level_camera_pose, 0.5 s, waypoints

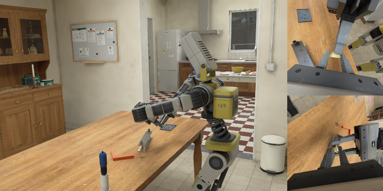R 103 548 1819, -58 70 -41, -58 -71 -40, 22. L 82 565 1807, 58 71 41, 58 0 -82, 35. Base. Camera 1481, -1 19 98, 100 4 0
R526637705442570459442429460022 L521641702558571541558500418035 B500500500

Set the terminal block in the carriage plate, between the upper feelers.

R523640703442571460451430448022 L521641702558571541558500418025
